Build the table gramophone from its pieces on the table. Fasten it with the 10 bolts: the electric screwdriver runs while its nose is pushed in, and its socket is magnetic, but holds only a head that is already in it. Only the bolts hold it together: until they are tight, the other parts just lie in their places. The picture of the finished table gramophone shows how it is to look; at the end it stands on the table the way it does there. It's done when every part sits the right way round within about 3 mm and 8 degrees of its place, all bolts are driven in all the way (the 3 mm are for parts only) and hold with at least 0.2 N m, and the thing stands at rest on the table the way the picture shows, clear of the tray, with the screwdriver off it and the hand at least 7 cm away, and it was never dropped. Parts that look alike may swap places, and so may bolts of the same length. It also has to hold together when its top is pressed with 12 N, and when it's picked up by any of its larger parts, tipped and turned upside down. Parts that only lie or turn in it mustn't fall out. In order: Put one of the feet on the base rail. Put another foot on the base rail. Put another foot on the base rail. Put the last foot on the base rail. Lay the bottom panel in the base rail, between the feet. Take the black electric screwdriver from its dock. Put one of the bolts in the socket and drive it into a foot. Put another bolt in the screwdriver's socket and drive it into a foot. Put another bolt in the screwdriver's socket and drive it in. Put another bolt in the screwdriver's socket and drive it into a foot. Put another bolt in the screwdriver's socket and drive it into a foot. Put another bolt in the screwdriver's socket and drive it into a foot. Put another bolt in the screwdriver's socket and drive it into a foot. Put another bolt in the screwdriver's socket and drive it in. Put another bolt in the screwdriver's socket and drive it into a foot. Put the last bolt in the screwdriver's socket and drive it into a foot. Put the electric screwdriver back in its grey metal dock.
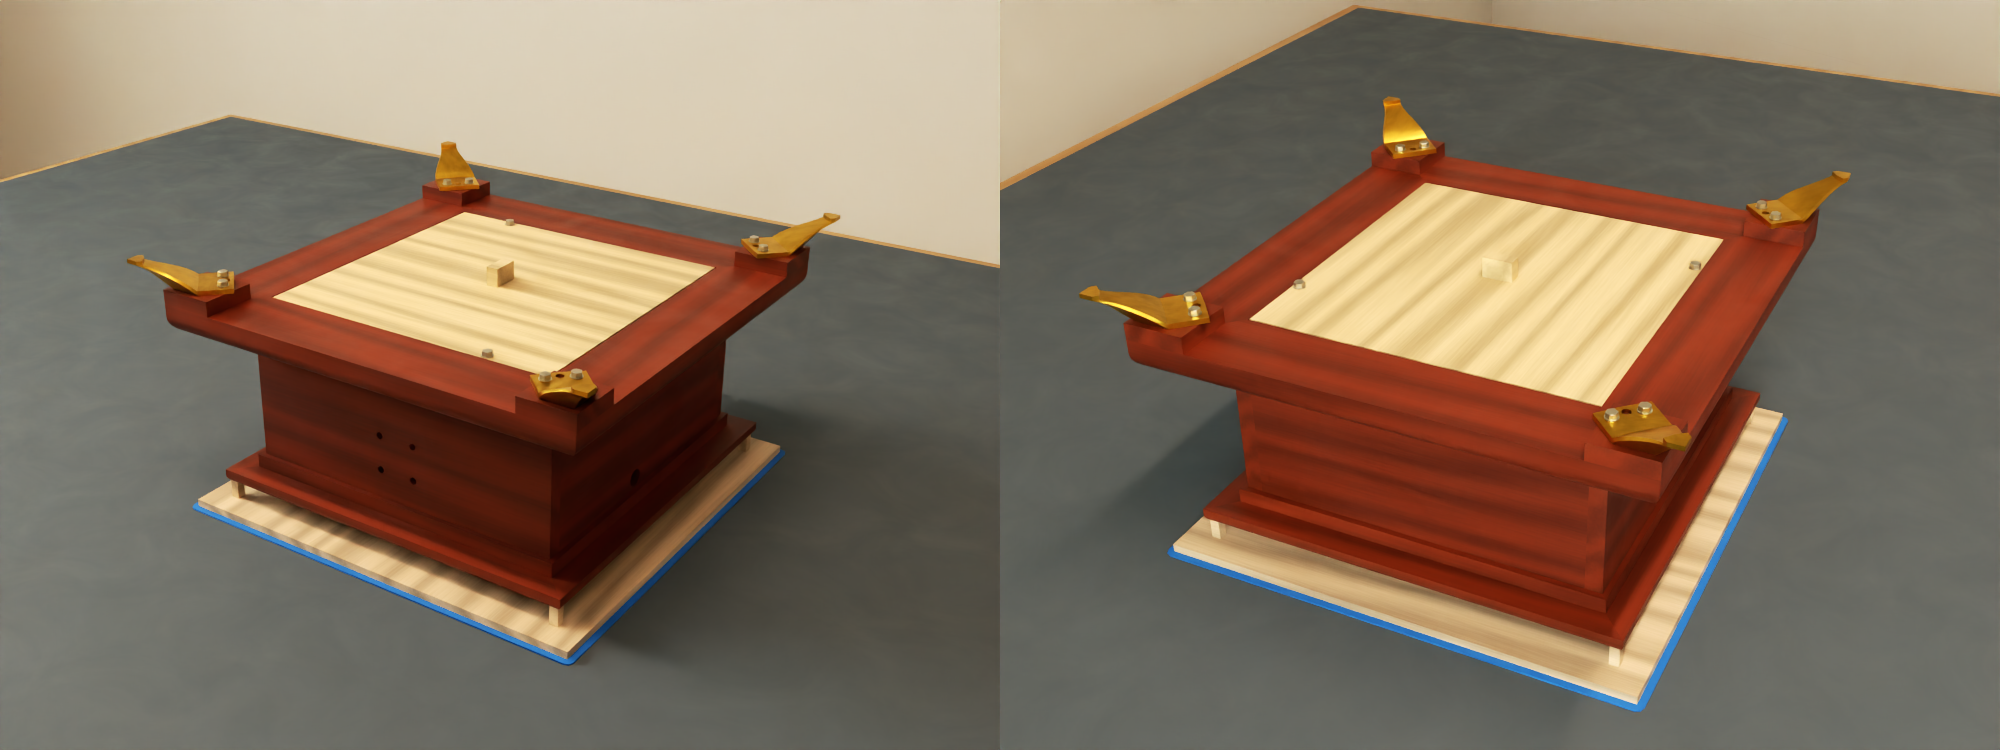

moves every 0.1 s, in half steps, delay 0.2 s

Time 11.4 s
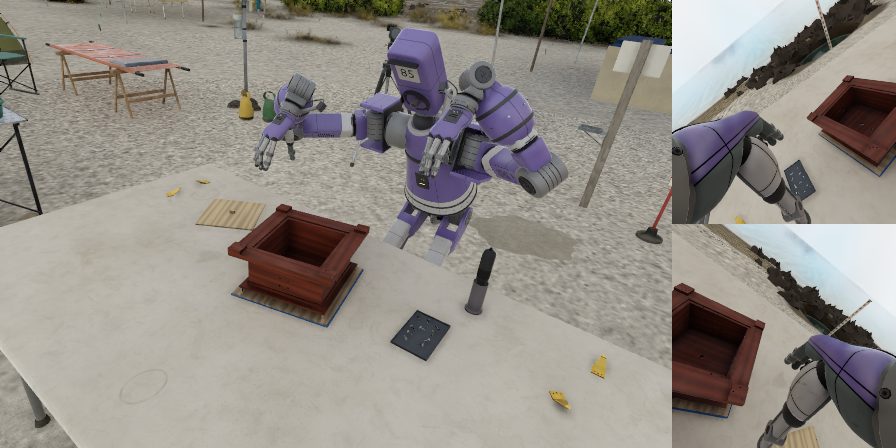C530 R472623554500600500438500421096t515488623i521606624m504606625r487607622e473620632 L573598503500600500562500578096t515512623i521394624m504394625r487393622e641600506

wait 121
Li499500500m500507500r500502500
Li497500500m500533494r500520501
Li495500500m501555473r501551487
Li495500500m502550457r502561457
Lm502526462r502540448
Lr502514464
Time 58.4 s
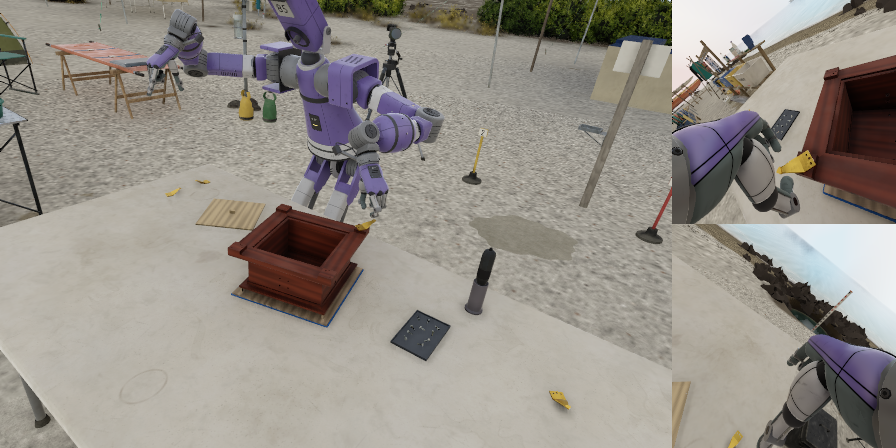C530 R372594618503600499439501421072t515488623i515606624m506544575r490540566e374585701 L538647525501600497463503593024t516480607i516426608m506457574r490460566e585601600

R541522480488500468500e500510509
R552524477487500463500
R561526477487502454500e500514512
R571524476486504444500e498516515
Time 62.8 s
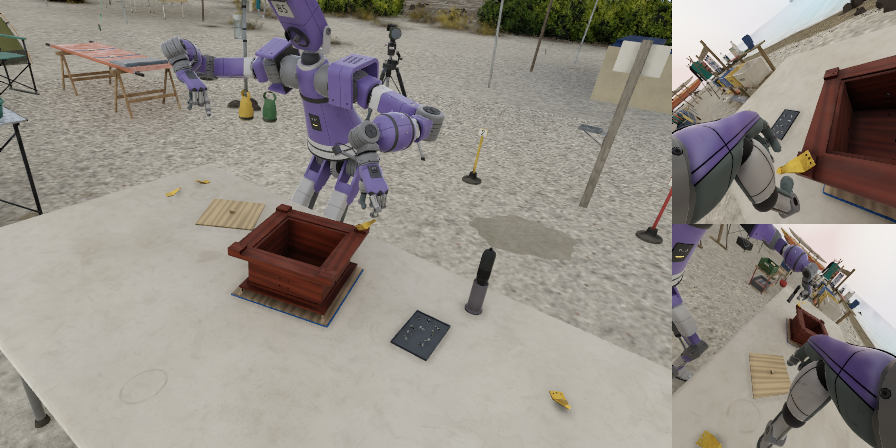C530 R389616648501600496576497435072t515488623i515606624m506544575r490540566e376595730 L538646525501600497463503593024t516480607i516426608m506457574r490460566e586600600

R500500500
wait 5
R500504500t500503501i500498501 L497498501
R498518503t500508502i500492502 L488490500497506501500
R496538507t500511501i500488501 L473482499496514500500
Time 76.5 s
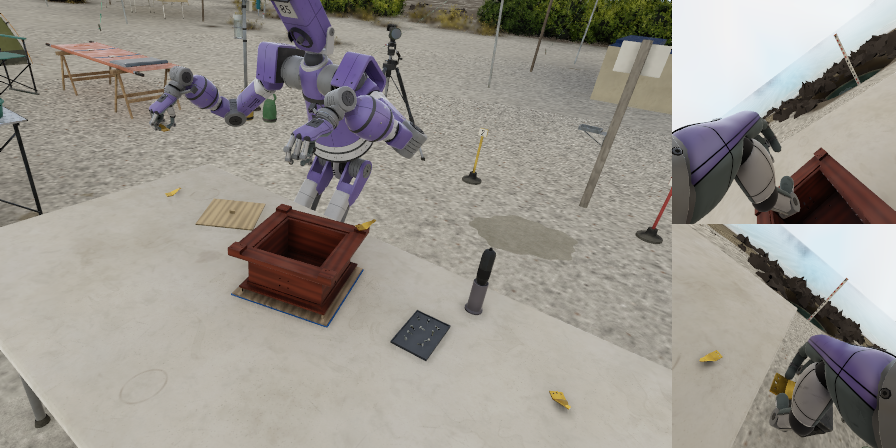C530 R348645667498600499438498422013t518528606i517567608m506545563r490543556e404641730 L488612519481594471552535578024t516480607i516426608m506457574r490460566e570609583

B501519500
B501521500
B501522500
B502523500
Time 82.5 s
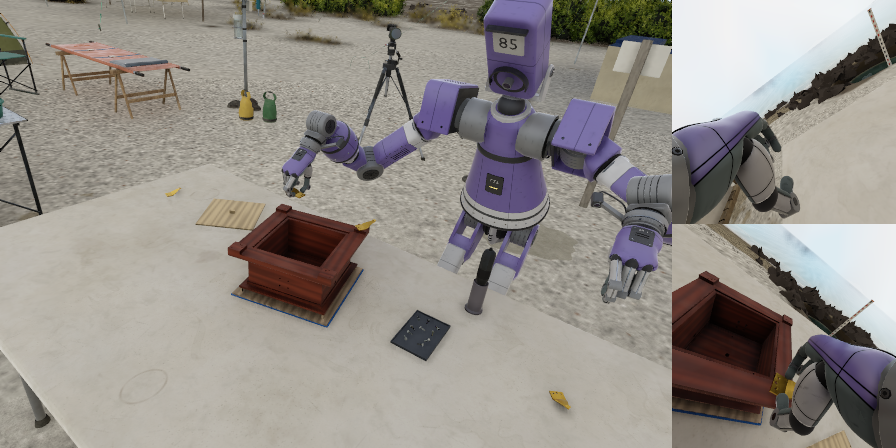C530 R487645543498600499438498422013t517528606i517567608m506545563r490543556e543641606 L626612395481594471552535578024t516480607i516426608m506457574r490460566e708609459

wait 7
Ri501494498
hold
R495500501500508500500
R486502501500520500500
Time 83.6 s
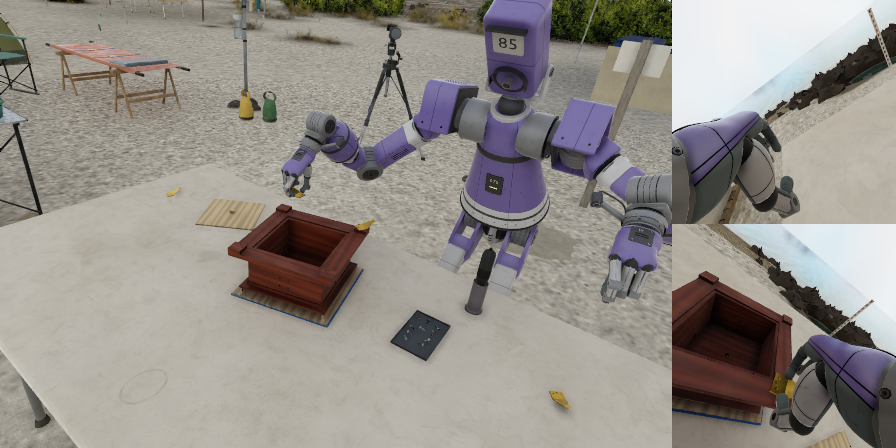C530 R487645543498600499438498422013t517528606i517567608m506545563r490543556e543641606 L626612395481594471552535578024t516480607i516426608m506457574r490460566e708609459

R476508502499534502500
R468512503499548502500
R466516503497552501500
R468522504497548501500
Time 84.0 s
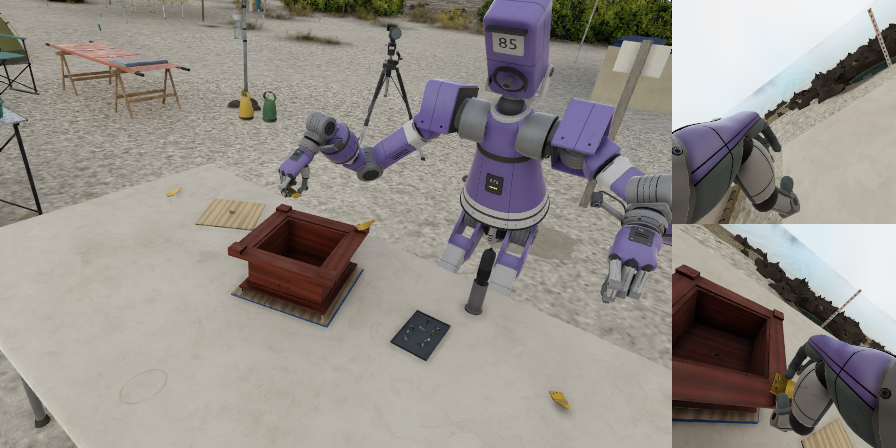C530 R485645544498600499430498429013t517528606i517567608m506545563r490543556e543641605 L626612395481594471552535578024t516480607i516426608m506457574r490460566e708609459

R477526503499532502500
R492526502502512501500
R497520501502504501500
R500508500
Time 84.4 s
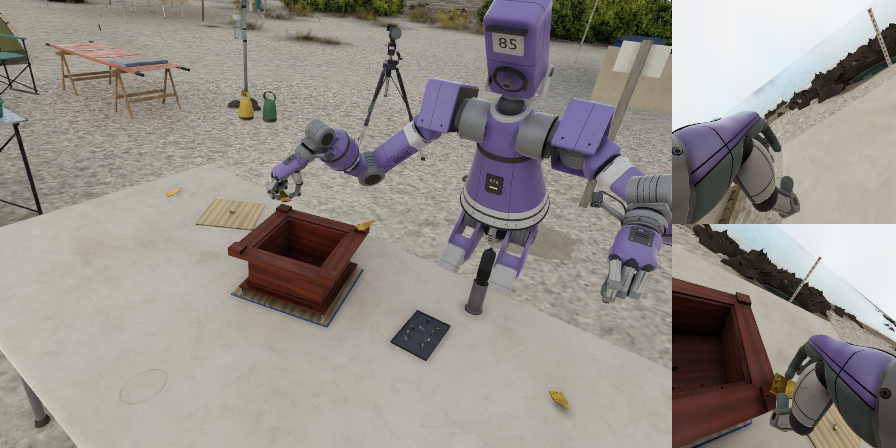C530 R477650545497600498409497459013t517528606i517567608m506545563r490543556e544643601 L626612395481594471552535578024t516480607i516426608m506457574r490460566e708609459

hold
hold
hold
hold
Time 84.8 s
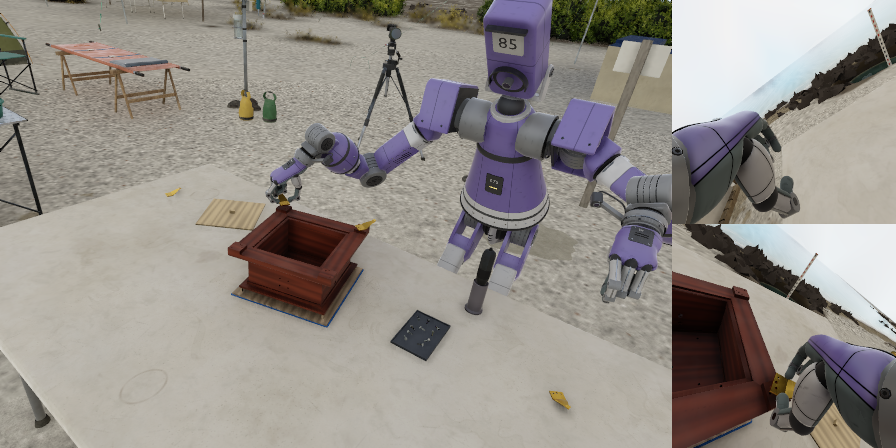C530 R477653545497600499408497461013t517528606i517567608m506545563r490543556e545644601 L626612395481594471552535578024t516480607i516426608m506457574r490460566e708609459

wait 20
Rt501506498
hold
Ri501494497
hold
Rt501508497i501493497
hold
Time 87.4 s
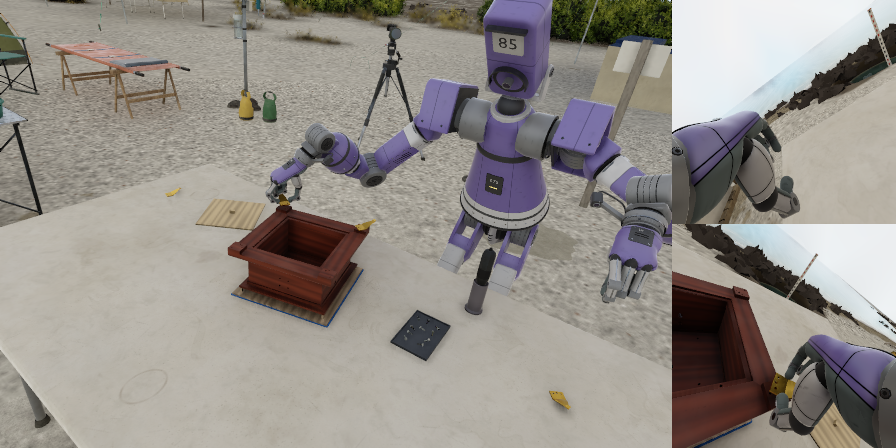C530 R477653545497600499408497461013t518528606i517567608m506545563r490543556e545644601 L626612395481594471552535578024t516480607i516426608m506457574r490460566e708609459

hold
hold
hold
hold
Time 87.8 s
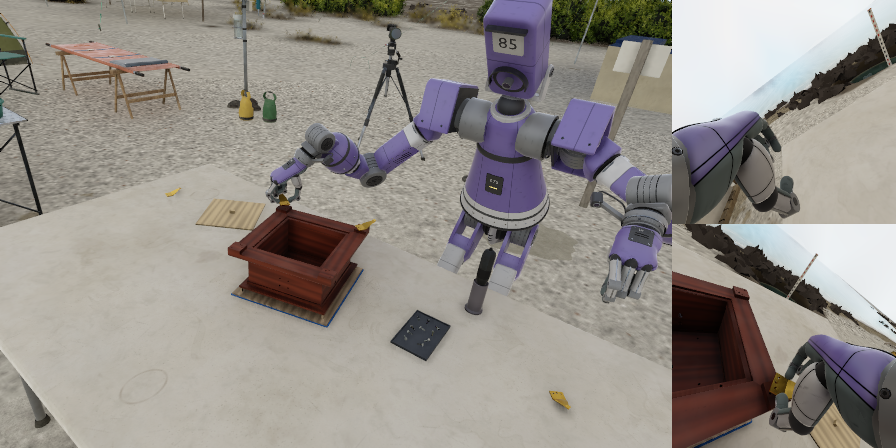C530 R477653545497600499408497461013t518528606i517567608m506545563r490543556e545644601 L626612395481594471552535578024t516480607i516426608m506457574r490460566e708609459

hold
hold
hold
hold
hold
Rt500508497
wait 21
R500502500
R500508500
R499512502
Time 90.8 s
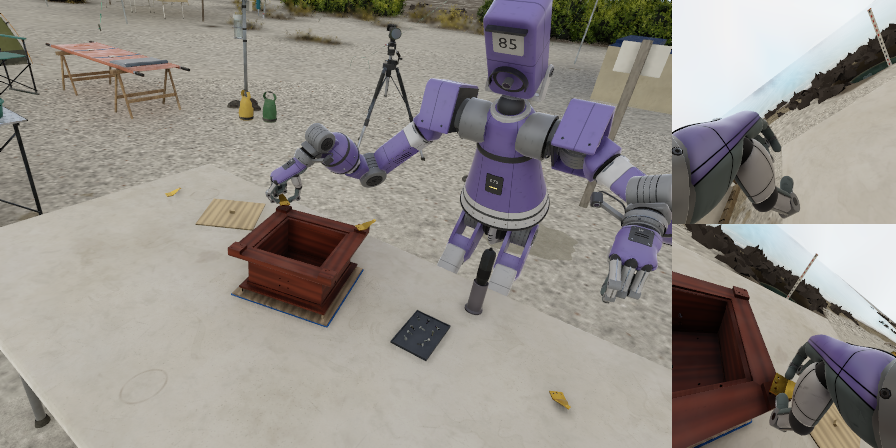C530 R477653545497600499408497461013t518528606i517567608m506545563r490543556e545644601 L626612395481594471552535578024t516480607i516426608m506457574r490460566e708609459

R499512502
R502508501
hold
R500500500
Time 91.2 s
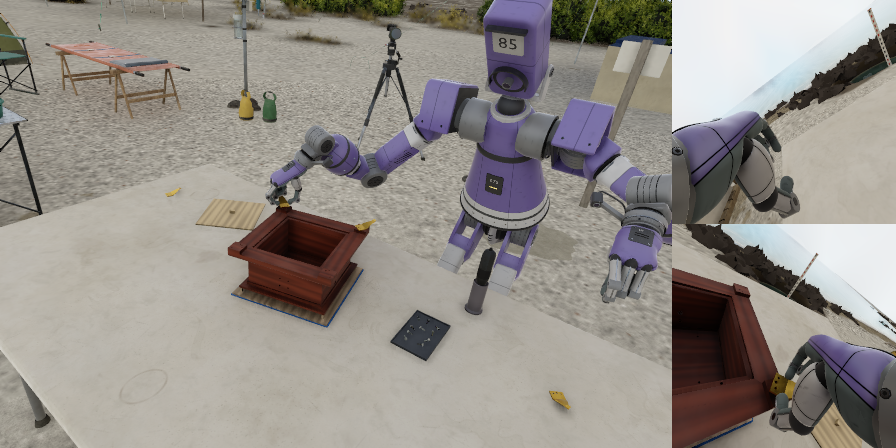C530 R477655545497600499408497461013t518528606i517567608m506545563r490543556e546645601 L626612395481594471552535578024t516480607i516426608m506457574r490460566e708609459

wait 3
R500502500
R500504500
R500506500
R500506500
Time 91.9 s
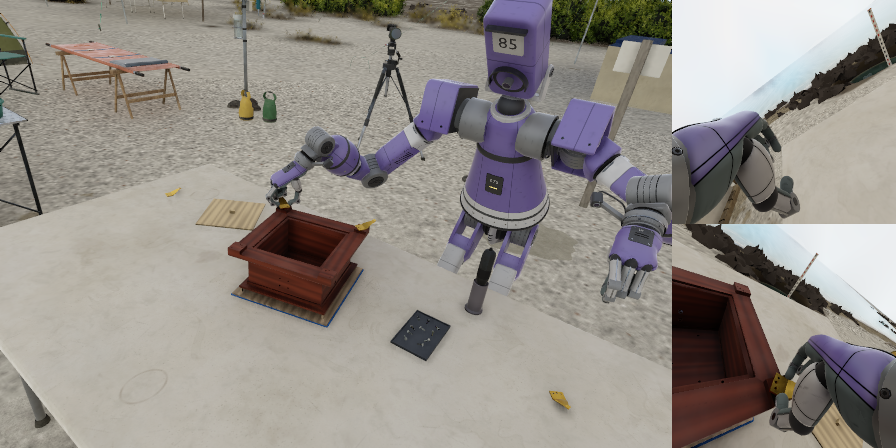C530 R477655545497600499408497461013t518528606i517567608m506545563r490543556e546645602 L626612395481594471552535578024t516480607i516426608m506457574r490460566e708609459

hold
R500504500i501493498
hold
Rt500507498i501492497
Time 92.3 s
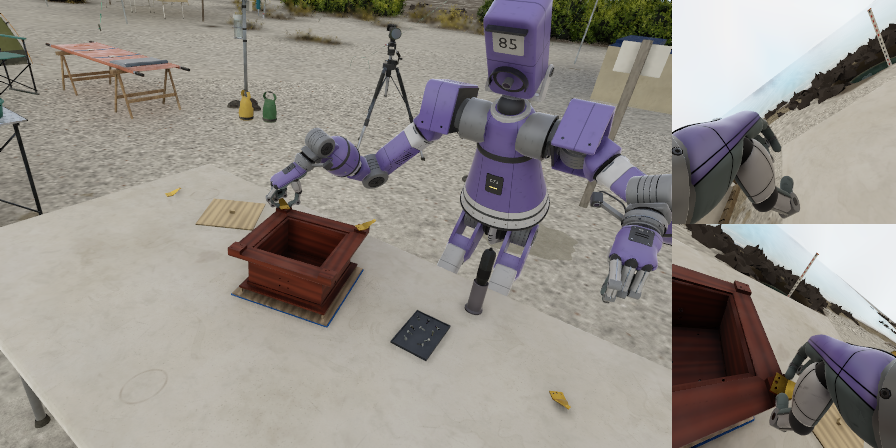C530 R477656545497600499408497461013t518528606i517567608m506545563r490543556e546646602 L626612395481594471552535578024t516480607i516426608m506457574r490460566e708609459

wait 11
Rt500506498i501494498
Rt500502499i500497499
Rt500499500i500501500
hold
Rt500498500i500502500
Rt500497501i500503500
Rt499494501i499506500m500500501
Rt499492502i499506500m500499505r500498505
Rt499492501i499505500m500498507r500499505
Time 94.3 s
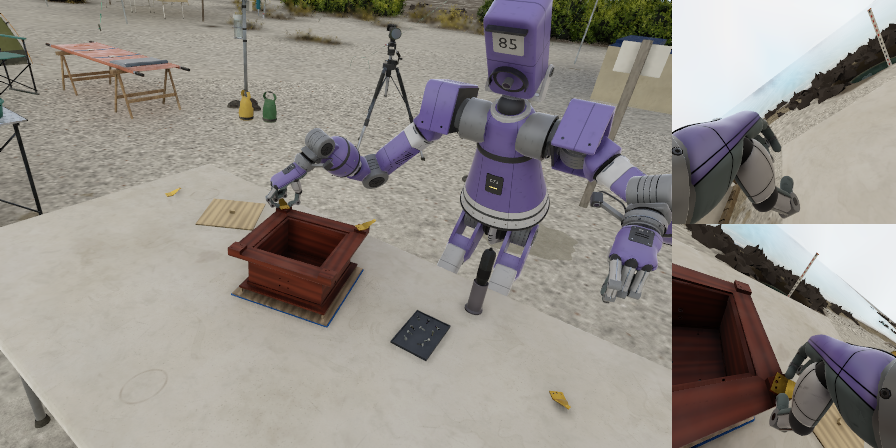C530 R477657545497600499408497461014t518527606i517568607m506545563r490543556e546646602 L626612395481594471552535578024t516480607i516426608m506457574r490460566e708609459

Ri500501500m500499507r500499505
Ri500499500m500500506r500499505
Rt499500500m500500505r500499505
Rt500504499i500496499m500500501r500500502
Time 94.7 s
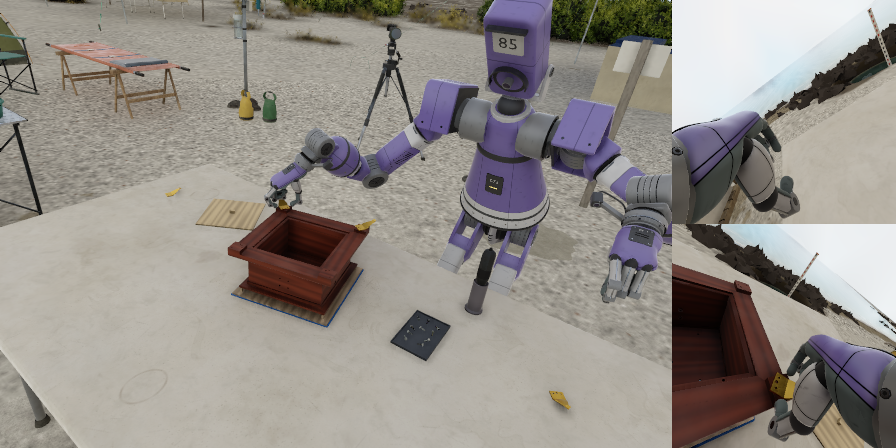C530 R477657545497600499408497461023t516520606i516574607m506543570r490541561e546646602 L626612395481594471552535578024t516480607i516426608m506457574r490460566e708609459

Rt501507499i501494498m500500497r500500497
Rt501507499i501494498r500500497
Rt500498501i499502501m500500502r500499502
hold
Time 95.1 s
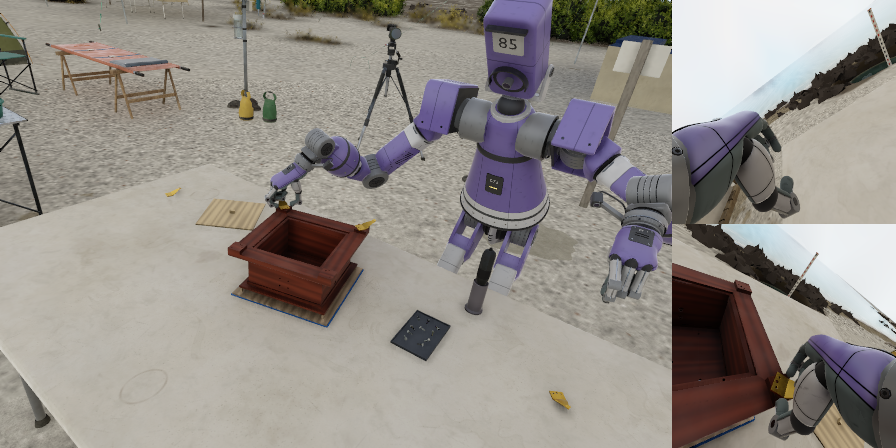C530 R477657545497600499408497461020t516522606i517571607m506543573r490541565e547646602 L626612395481594471552535578024t516480607i516426608m506457574r490460566e708609459

Ri499504502r500500503
Rt500496501
hold
hold
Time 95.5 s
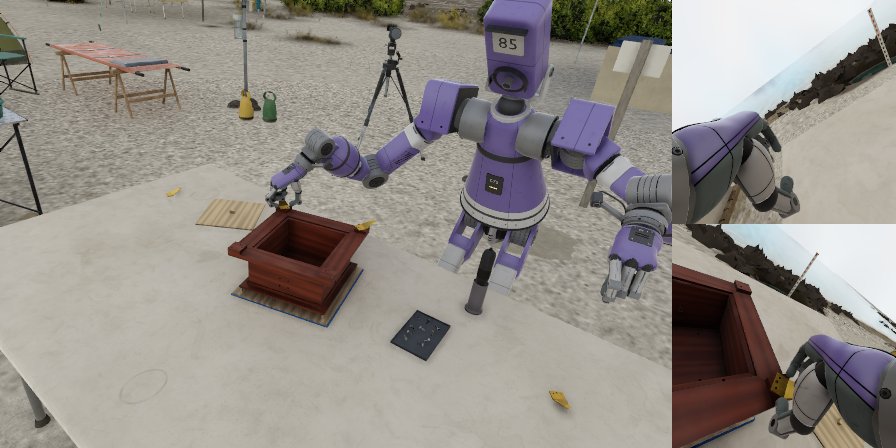C530 R477657545497600499408497461019t516523606i517571607m506543574r490540565e546646602 L626612395481594471552535578024t516480607i516426608m506457574r490460566e708609459

Ri500502500e497494510
hold
R500502500
hold
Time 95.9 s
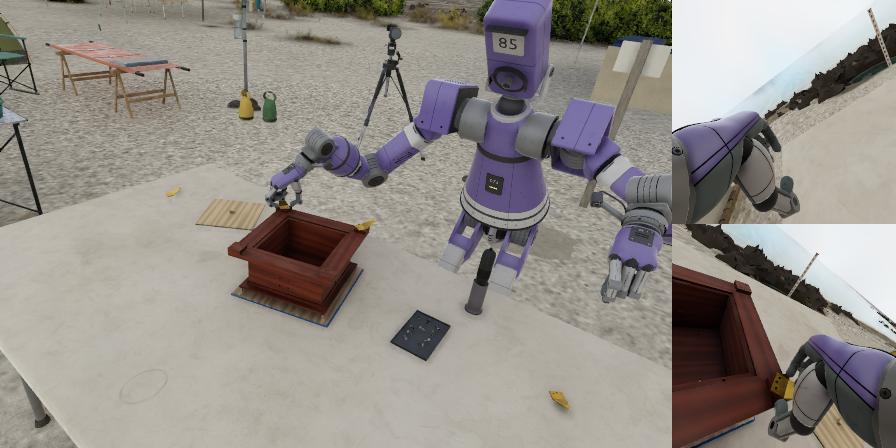C530 R477657545497600499408497461022t516521606i517573607m506543574r490540566e546645603 L626612395481594471552535578024t516480607i516426608m506457574r490460566e708609459

R500488500
R500498500t500498501i499502500
R500492500i500501500
R502478504t500499500
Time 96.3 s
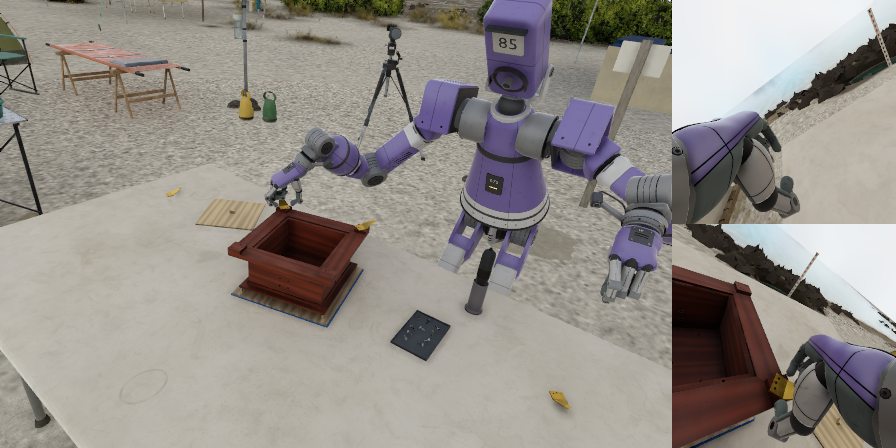C530 R477655545497600499408497461023t516520606i517573607m506543574r490540566e546645603 L626612395481594471552535578024t516480607i516426608m506457574r490460566e708609459

R504458514t500501499
R507454520
R508464518
R506478513
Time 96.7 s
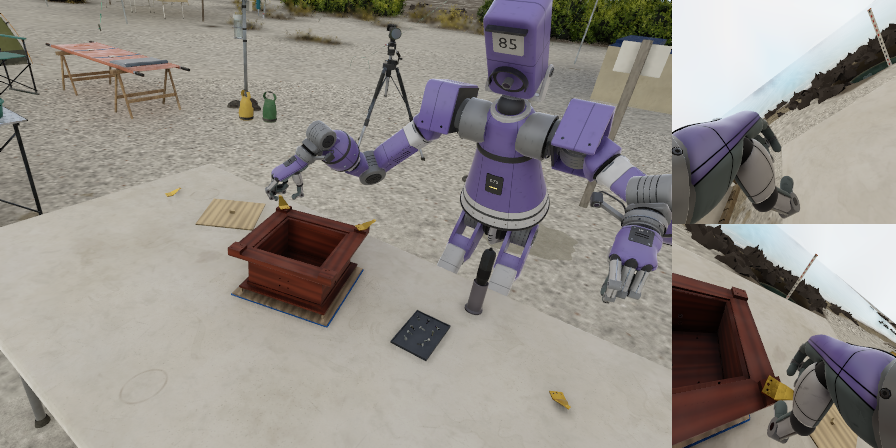C530 R478650547497600499408496461024t517520606i517574607m506543574r490540566e544643603 L626612395481594471552535578024t516480607i516426608m506457574r490460566e708609459

hold
R499496502
hold
R500500500
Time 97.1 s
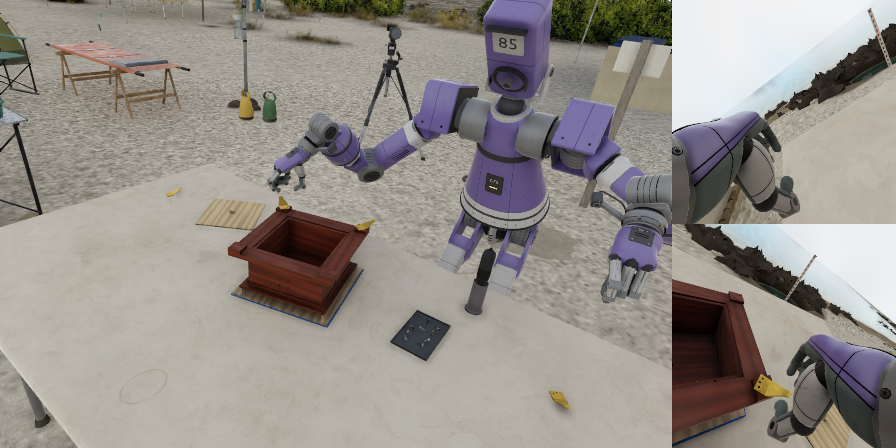C530 R479646549497600499408496461024t517520606i517574607m506543574r490540566e543642605 L626612395481594471552535578024t516480607i516426608m506457574r490460566e708609459

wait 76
L500504500
R500492491499498502500 L505518503501508498500
R500482479496494502500 L509538508503516495500
R500472468494490506500 L516562509504526493500
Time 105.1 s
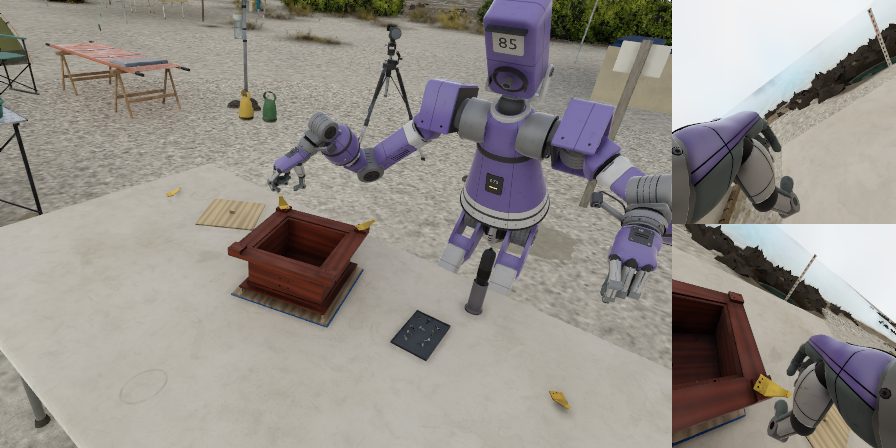C530 R479646549497600499408497461024t517520606i517574607m506543574r490540566e543642605 L626613395481594471552535578024t516480607i516426608m506457574r490460566e708609459

R500464459495486509500 L519584511505536491500
R504456449494484510500 L523598513506540490500
R502452444491484511500 L523602516507542488500
R504450440491482511500 L521606516507544488500
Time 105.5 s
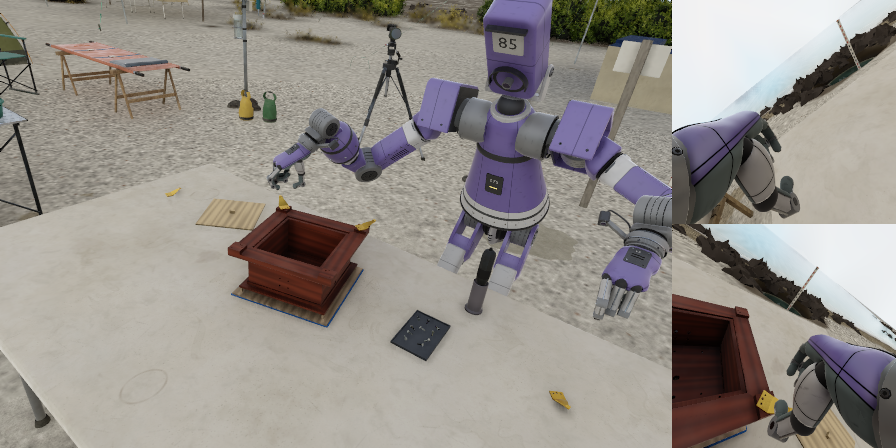C530 R479640543493600496411492455024t517520606i517574607m506543574r490540566e540640602 L629626398481596477568529567024t516480607i516426608m506457574r490460566e715608464

R506452441491482511500 L520602514504542489500
R504450440491482511500 L520604514505542487500
R503452442491482511500 L521598512507542488500
R501450441491482511500 L523604513507544488500
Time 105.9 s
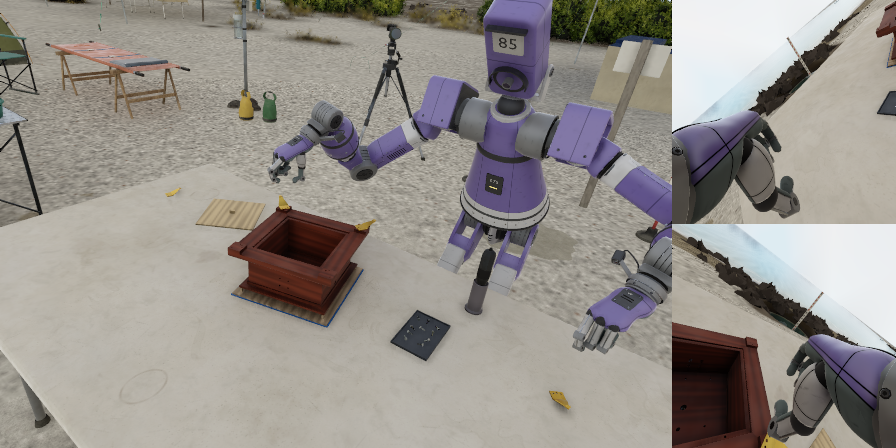C530 R479629530485598488419481444024t517520606i517574607m506543574r490540566e535637595 L634649401484598487588520544024t516480607i516426608m506457574r490460566e717611467

R502452444491482511500 L523604513504542489500
R502458448492484509500 L523600513504540489500
R501468457493488508500 L520588514504536489500
R500478472494492506500 L513562510502526492500
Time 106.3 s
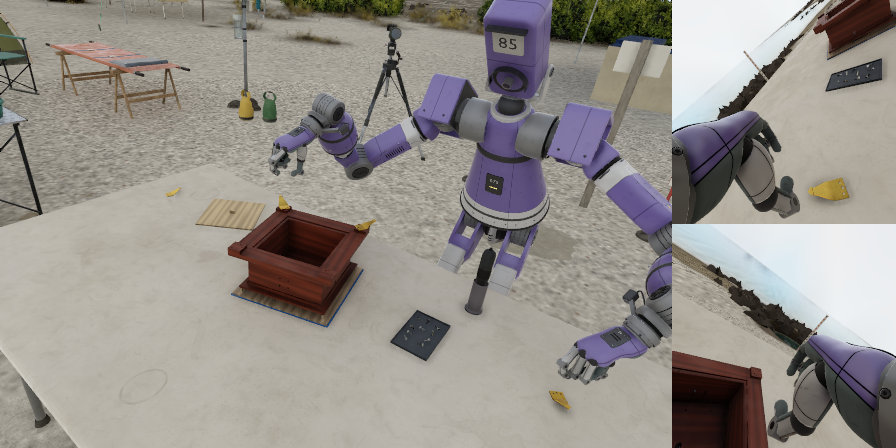C530 R480620518480596482428473436024t517520606i517574607m506543574r490540566e531632588 L638668404489599495598512519024t516480607i516426608m506457574r490460566e711620466

R500486484497494505500 L509540508501518494500
R500492493499496502500 L504518505
hold
R500500500
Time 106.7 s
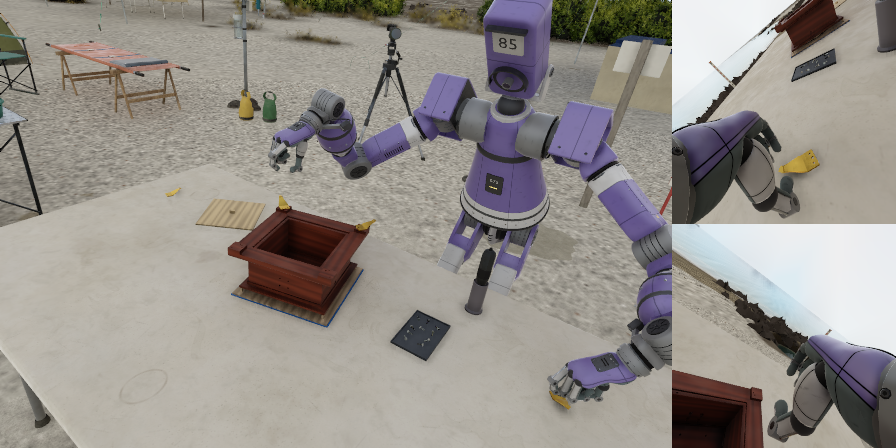C530 R480613510477594476435467432024t517520606i517574607m506543574r490540566e529630584 L642685406495600499600505496024t516480607i516426608m506457574r490460566e703626465

hold
hold
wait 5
L500504504
L494512515
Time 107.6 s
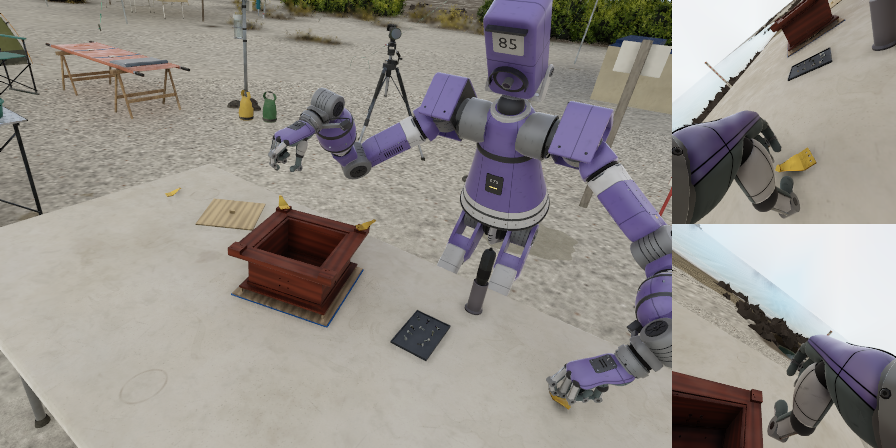C530 R480613509477594475436466431024t517520606i517574607m506543574r490540566e529630583 L642686407496600500600504493024t516480607i516426608m506457574r490460566e703626465

L493516521500498500500
L492518523
L495518518500498500500
L497520510
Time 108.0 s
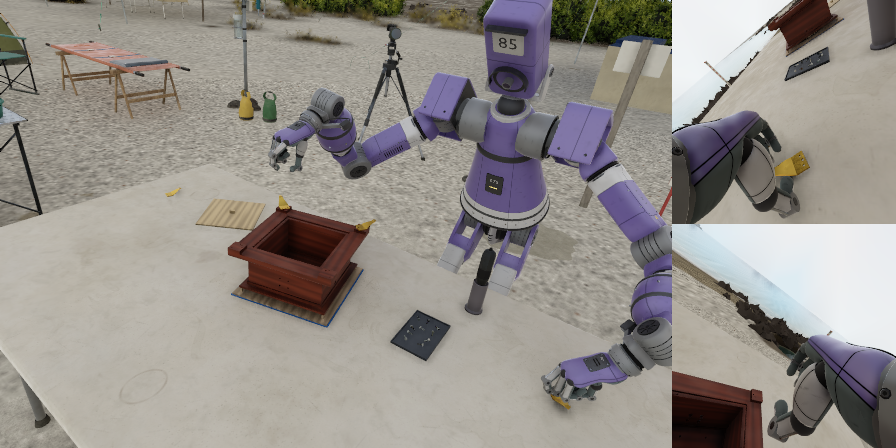C530 R480613509477594475436466431024t517520606i517574607m506543574r490540566e529630583 L641688409496600500600504494024t516480607i516426608m506457574r490460566e704627466

L498518503
L499514502
L500510500
hold
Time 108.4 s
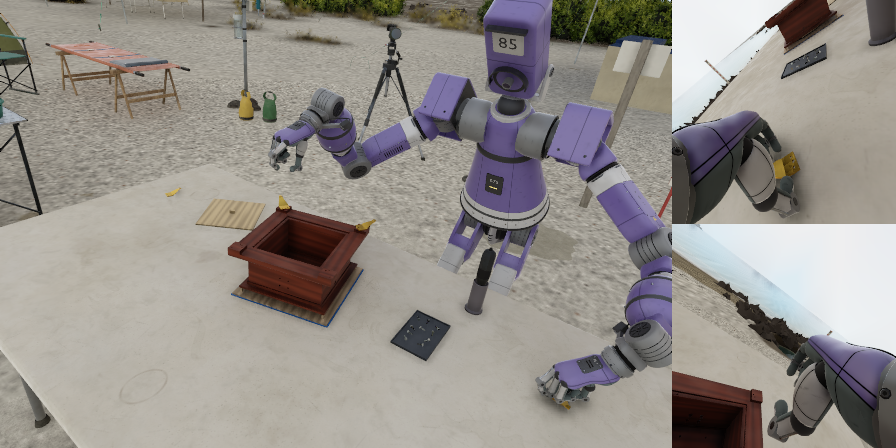C530 R480613509477594475436466431024t517520606i517574607m506543574r490540566e529630583 L640693412496600500600504495024t516480607i516426608m506457574r490460566e704629468

hold
hold
L500500500
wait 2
L500502500
hold
L500502500
hold
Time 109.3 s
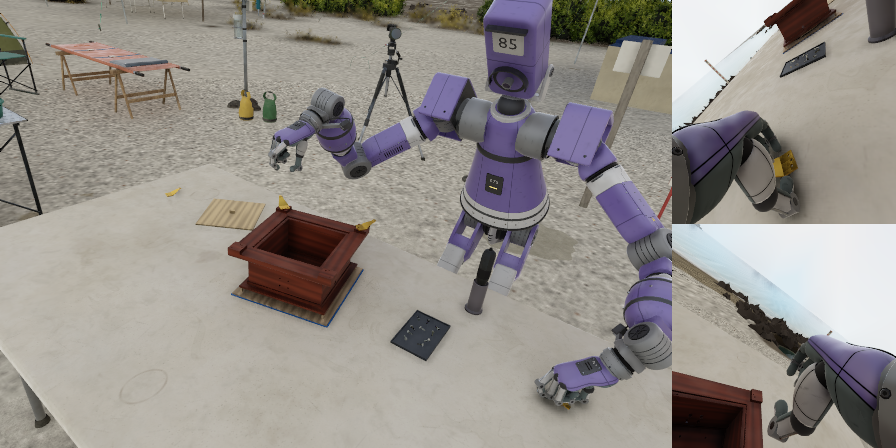C530 R480613509477594475436466431024t517520606i517574607m506543574r490540566e529630583 L640694412496600500600504495024t516480606i516426608m506457574r490460566e704629468

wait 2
Lt501498500i500502500
L500502500t501495500i501505500
Li501505500
Li501505500
Li500505500
Lt500498500i500505500
Lt500498500i500505500
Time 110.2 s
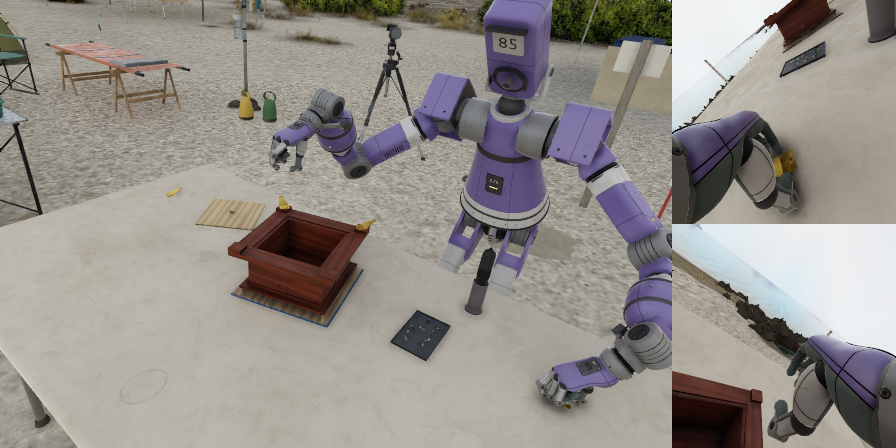C530 R480613509477594475436466431024t517520606i517574607m506543574r490540566e529630583 L640694412496600499600504495017t517476606i517431608m506457574r490460566e704629468

Lt501497500i500499500
Lt500500499i500502499
Lt501497499i501504498m500500498r500500499
Lt500495498i501507497m500500497r500500497
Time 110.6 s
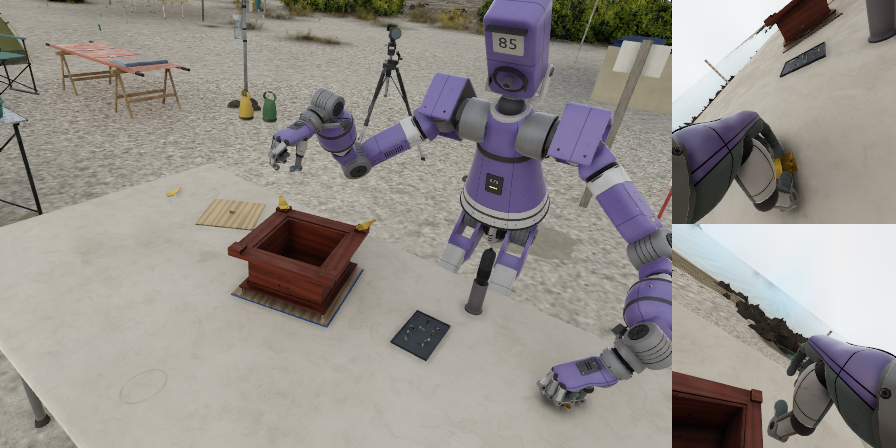C530 R480613509477594475436466431024t517520606i517574607m506543574r490540566e529630583 L640694412496600500600504495014t517475606i517435608m506457574r490460566e704629468

Lt500494498i501508497m500500497
Lm500500497r500500497
Lm500500497r500500497
Lm500500497
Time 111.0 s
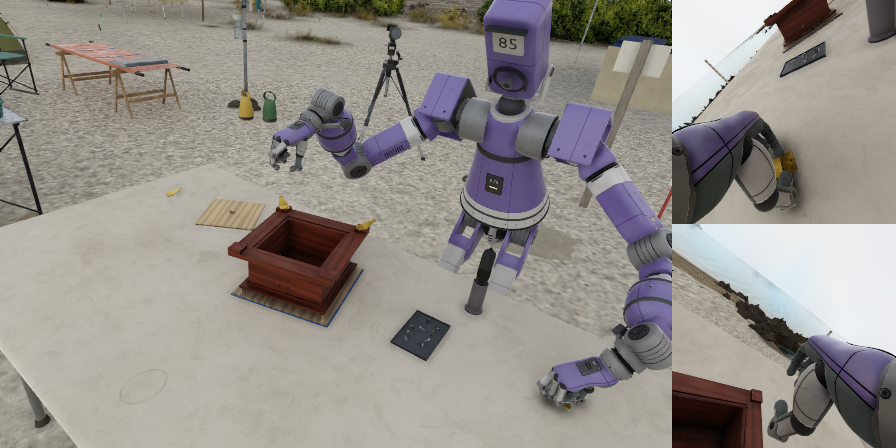C530 R480613509477594475436466431024t517520606i517574607m506543574r490540566e529630583 L640694412496600500600504495014t517474606i517434608m506457572r490460564e704629468

Lm500500497r500500497
Lm500500497
Lm500500497r500499497
Lm500500497
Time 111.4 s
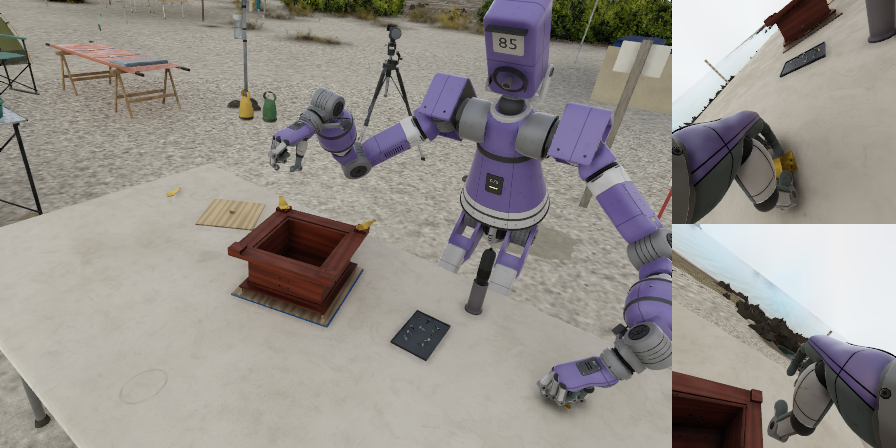C530 R480613509477594475436466431024t517520606i517574607m506543574r490540566e529630583 L640694412496600500600504495013t517474607i517434608m506456568r490459560e704629468

Lr500499498e480536519
Lm500499498r500499498
hold
Lm500499499r500499499
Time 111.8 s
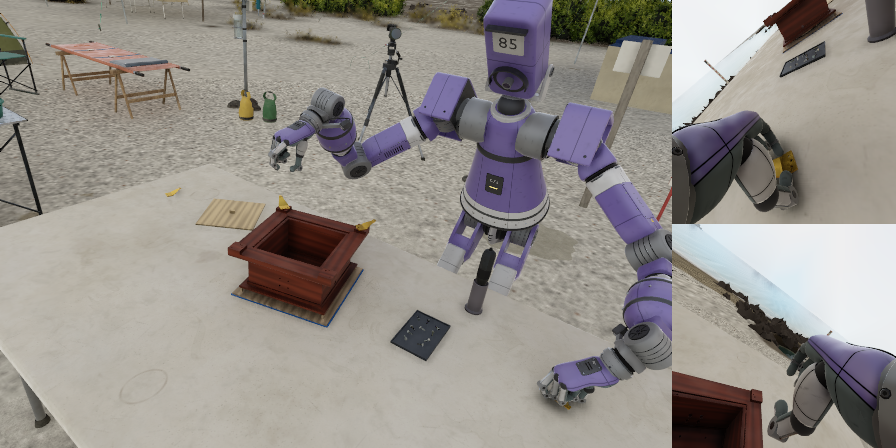C530 R480613509477594475436466431024t517520606i517574607m506543574r490540566e529630583 L640694412496600499600504495013t517474607i517434608m506456564r490458557e702632470

hold
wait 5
L500490500
L500476500
L500462500
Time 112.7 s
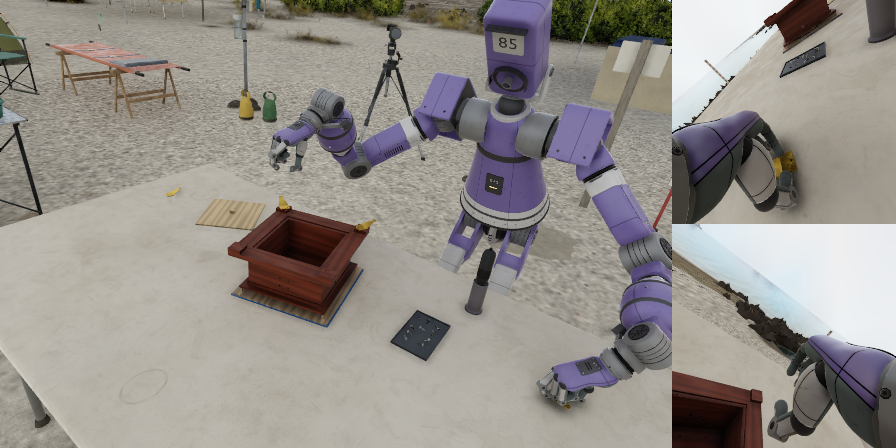C530 R480613509477594475436466431024t517520606i517574607m506543574r490540566e529630583 L640694412496600500600504495014t517474607i517434608m506455563r490457556e701634470

L502454501
L502460501
L500472500
L497486501
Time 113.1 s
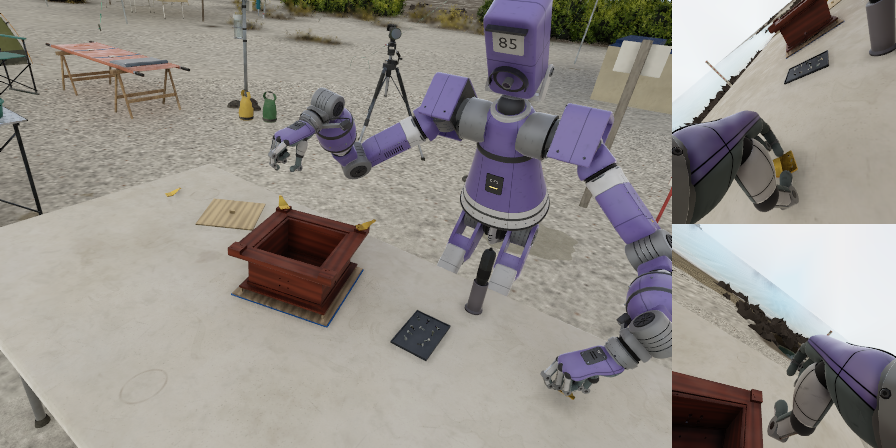C530 R480613509477594475436466431024t517520606i517574607m506543574r490540566e529630583 L640685412496600499600504495014t517474607i517434608m506455563r490457556e704631470

hold
hold
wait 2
Le503494495
Le510478490
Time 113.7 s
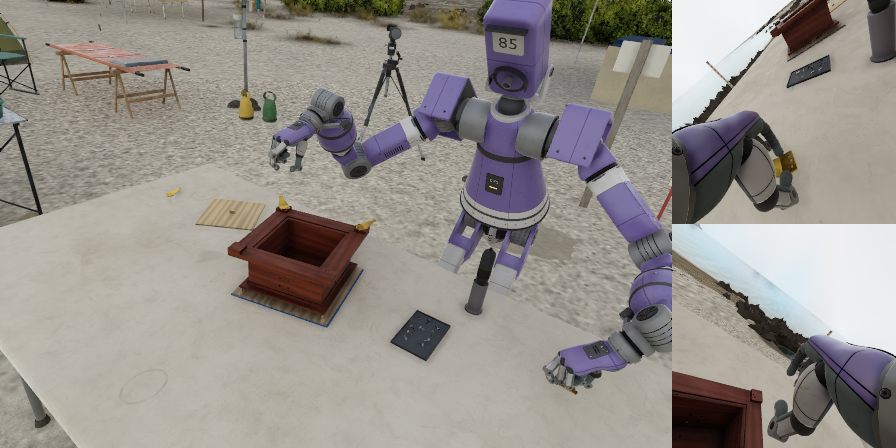C530 R480613509477594475436466431024t517520606i517574607m506543574r490540566e529630583 L640683412496600500600504495014t517474607i517434608m506455563r490457556e705630469

Le516466484
Le514462483
L500500500e512462484
Le510462483
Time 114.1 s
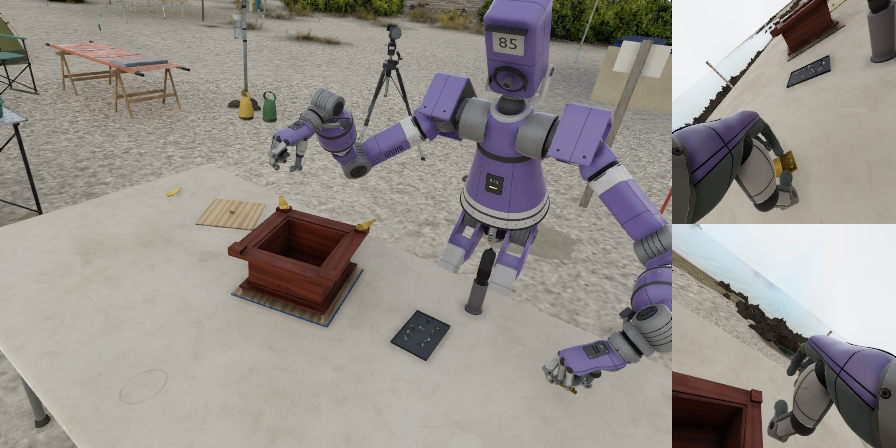C530 R480613509477594475436466431024t517520606i517574607m506543574r490540566e529630583 L640683412496600500600504495014t517474607i517434608m506455563r490457556e707626468

Le508466486
Le506468485
Le504474489
hold
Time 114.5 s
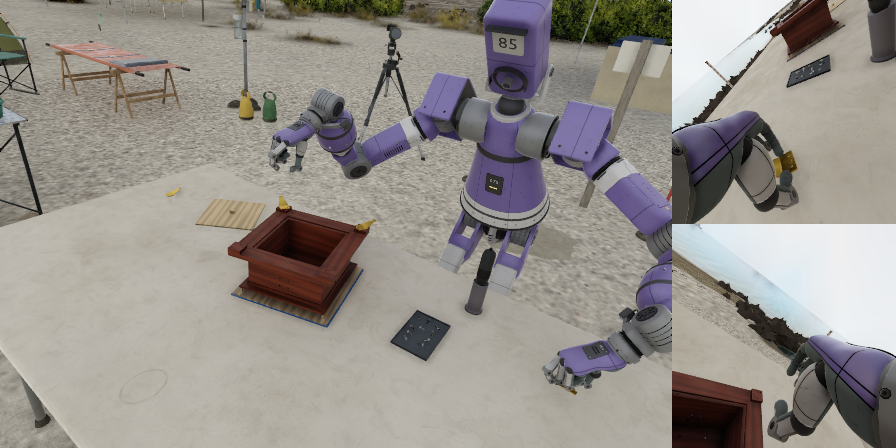C530 R480613509477594475436466431024t517520606i517574607m506543574r490540566e529630583 L640683412496600500600504495014t517474607i517434608m506455563r490457556e709618464

hold
hold
hold
hold
hold
